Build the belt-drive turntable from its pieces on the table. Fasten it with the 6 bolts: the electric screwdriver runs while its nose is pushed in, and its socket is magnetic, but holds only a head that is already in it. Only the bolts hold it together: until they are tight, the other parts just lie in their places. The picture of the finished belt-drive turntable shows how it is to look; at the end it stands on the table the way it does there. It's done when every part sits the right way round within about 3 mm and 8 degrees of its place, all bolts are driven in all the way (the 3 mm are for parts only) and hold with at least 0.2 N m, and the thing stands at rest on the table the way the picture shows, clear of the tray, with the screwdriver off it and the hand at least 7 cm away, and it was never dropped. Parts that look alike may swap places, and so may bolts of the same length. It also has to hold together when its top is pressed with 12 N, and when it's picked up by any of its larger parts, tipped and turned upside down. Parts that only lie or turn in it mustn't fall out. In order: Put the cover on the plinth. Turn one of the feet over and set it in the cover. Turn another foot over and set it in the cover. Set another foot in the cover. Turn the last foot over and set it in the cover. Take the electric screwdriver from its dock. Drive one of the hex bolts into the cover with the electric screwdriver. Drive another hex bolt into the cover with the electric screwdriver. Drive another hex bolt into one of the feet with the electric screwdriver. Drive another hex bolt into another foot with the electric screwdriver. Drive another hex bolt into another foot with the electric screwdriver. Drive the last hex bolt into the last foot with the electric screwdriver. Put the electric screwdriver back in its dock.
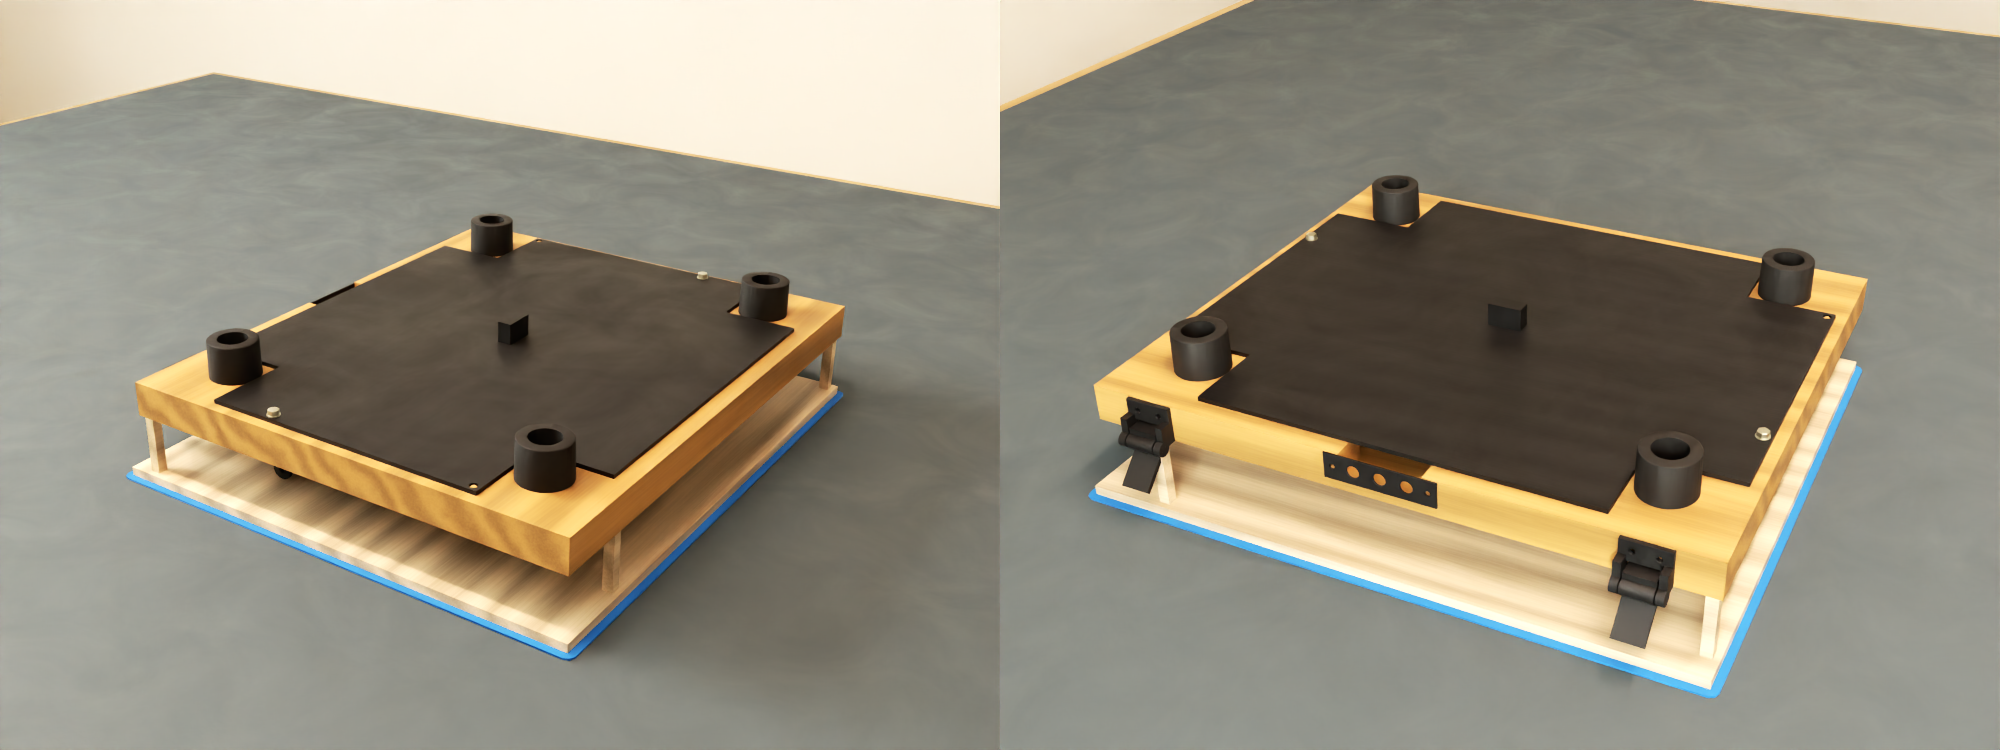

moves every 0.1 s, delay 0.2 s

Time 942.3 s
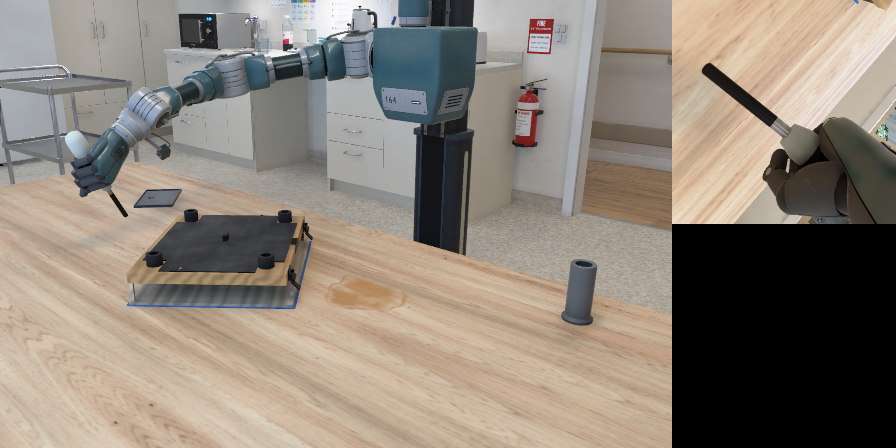C519 R365587570410543501522548415000t535564602i520538567m506537567r490533563l478532559e437541663

R488512548508503489500r500509492
R489513550507502488500m500508494
R491513550506501488500
R491512550506501487500i500508490
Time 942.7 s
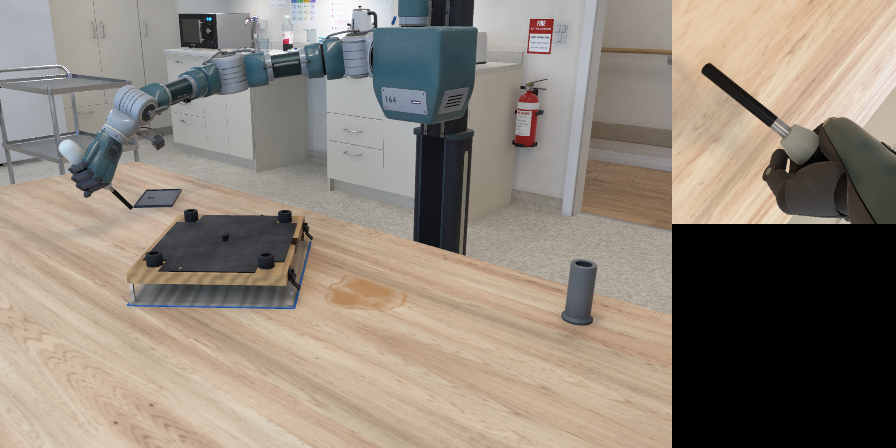C519 R359595594419557512527555421000t535564602i520538567m505537567r491533562l478532559e436540672

R490510551505500487500
R491509552503498487500
R494511551502497486500l500508490
R496515545501497488500
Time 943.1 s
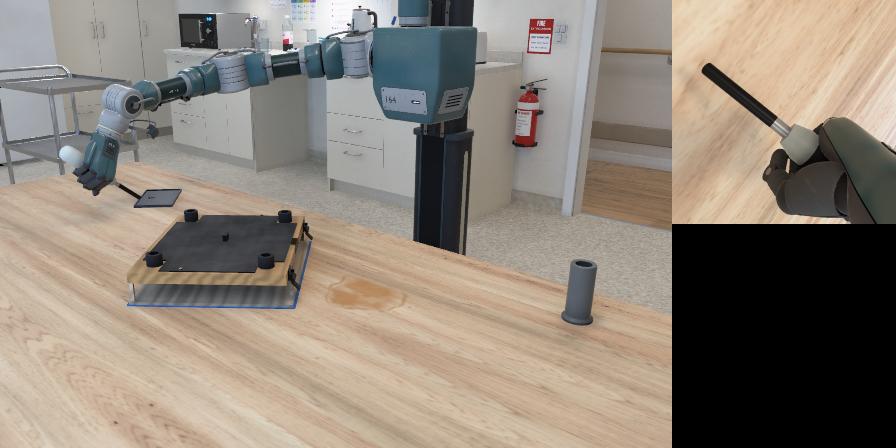C519 R356600613429568516536555424000t535564602i520538567m505537567r491533562l478532559e437541680

R498519536500497490500
R499518527500498493500
R500513518500499495500
R501506510500499497500r499509493
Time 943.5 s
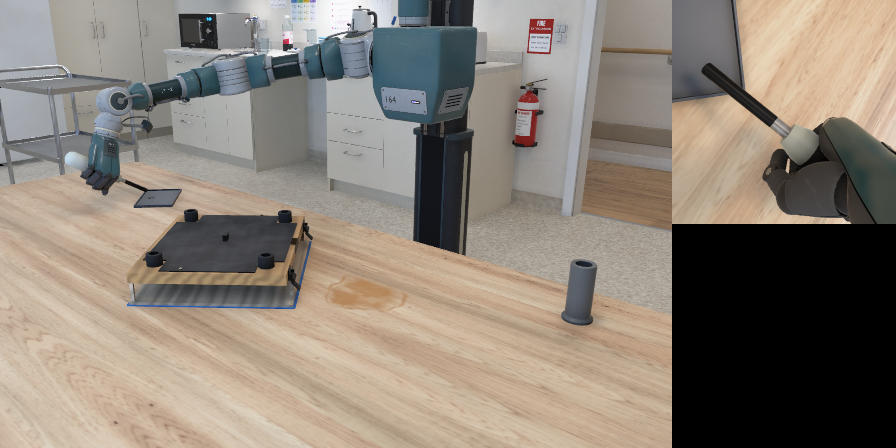C519 R354608631440579513548548426000t535564602i520538567m505537567r491533562l478532559e438544682

Rm500508494
hold
R503498500i501508490
hold
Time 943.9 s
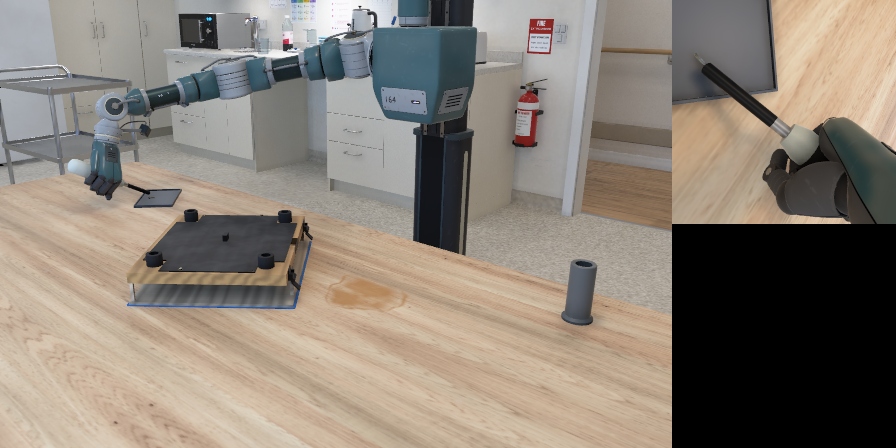C519 R354611634443581512550547427000t535564602i520538567m505537567r491533563l478532559e438545681

R502498500499500500500
hold
hold
Rr498509492
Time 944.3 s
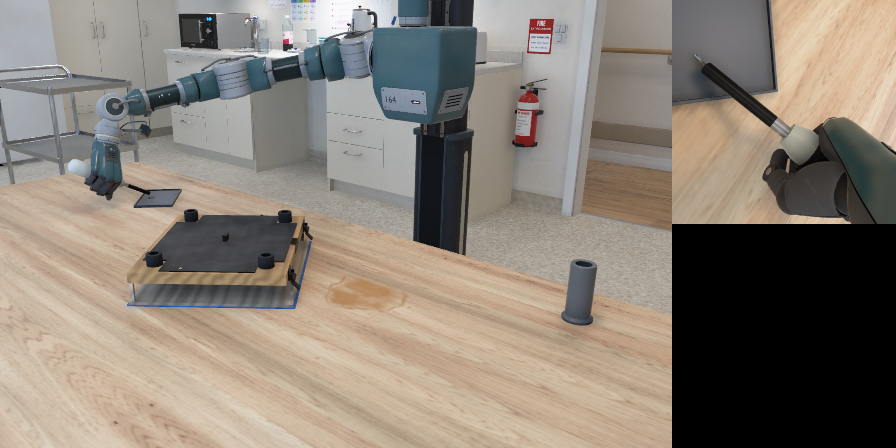C519 R354611634442581512550546427000t535564602i520538567m505537567r491533563l478532559e438545681

hold
Rl500509491
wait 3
Rr499509492
hold
hold
Rr500509493
hold
Rl500508490
Rr499509492
hold
Rm500507493
hold
Ri501508491
hold
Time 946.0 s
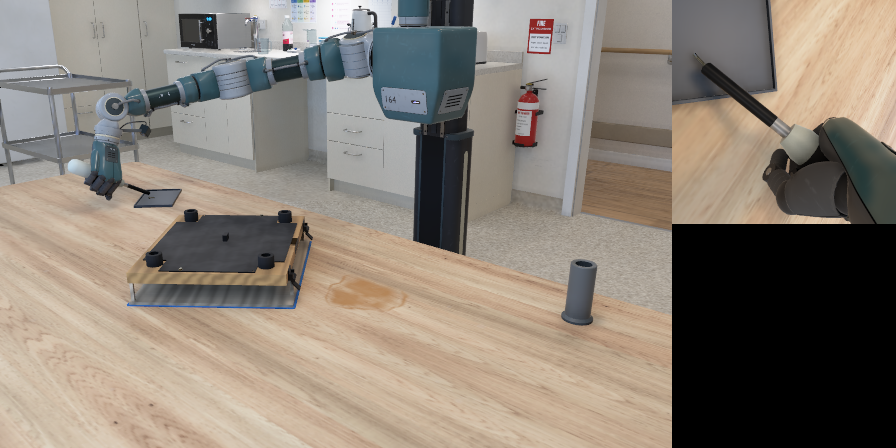C519 R354611634442581512550546427000t535564602i520538567m505537567r491533563l478532559e438545681

hold
hold
hold
hold
Ri500508490
hold
Rm500508494l501508489
hold
hold
Rl500508490
hold
hold
hold
Ri501508490
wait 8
Rr498509492
hold
hold
hold
Rr499509492
hold
hold
hold
hold
hold
hold
Rr500509492
hold
hold
hold
hold
Rr499509493
hold
hold
Rm500507493
hold
hold
hold
hold
hold
hold
Rm499508494r498509492
R502499500500501500500l500509491
R501502499
R501504498500502500500
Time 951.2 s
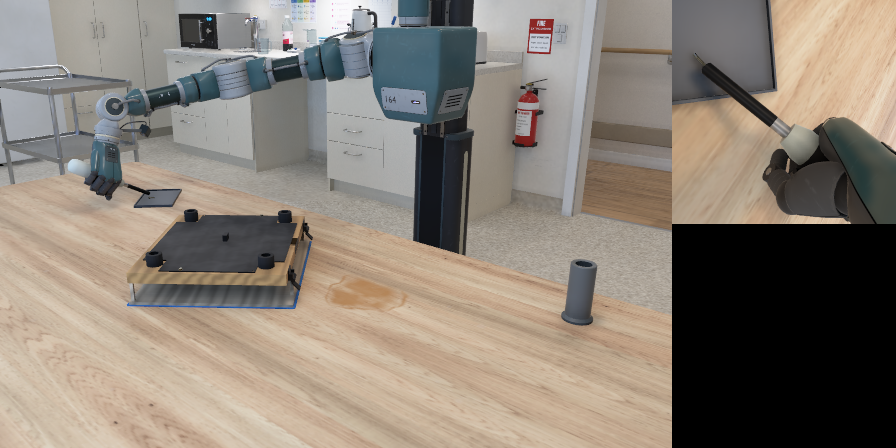C519 R353612634442581512550546427000t535564602i520538567m505537567r490533563l478532559e438545681

R501504498r499509492
R503503500499501501500
R505501502
R507499505m500508493
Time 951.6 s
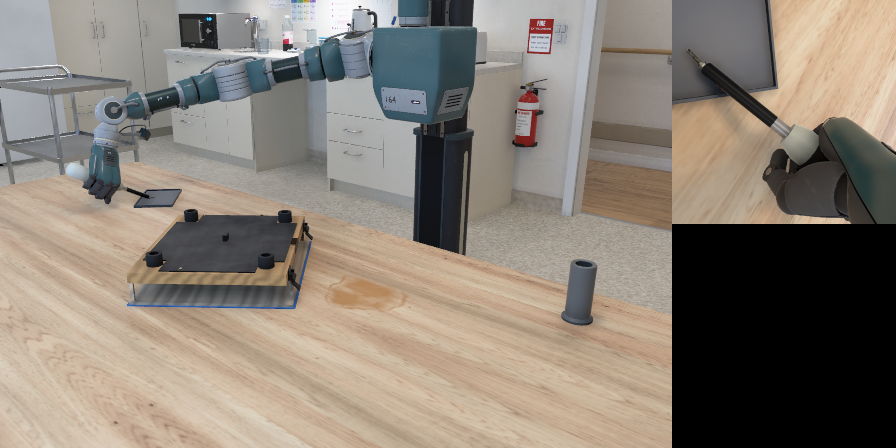C519 R353614633442581513548546426000t535564602i520538567m505537567r490533563l478532560e438546680

R508499506500500500500
R509499508r500509492l500508490
R509499508
R510498507m501508493
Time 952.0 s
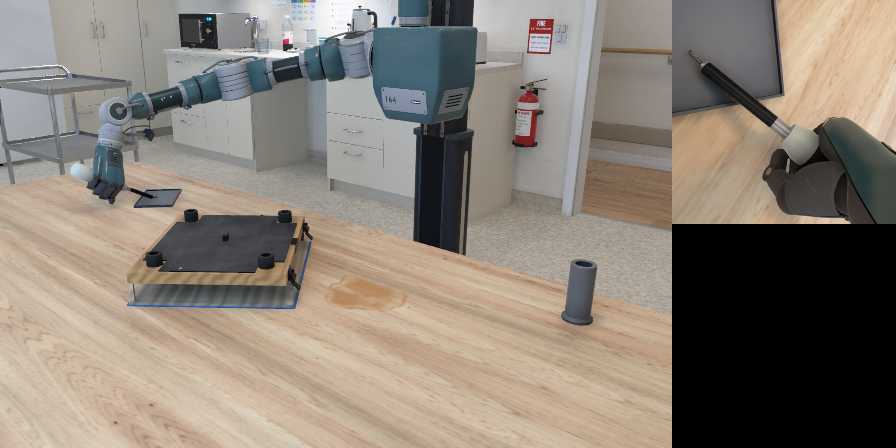C519 R356614636443581514548547426000t535564602i520538567m505537567r491533563l478532560e438546685

R510499506
R510499507
R510498507l500508489
R510498507
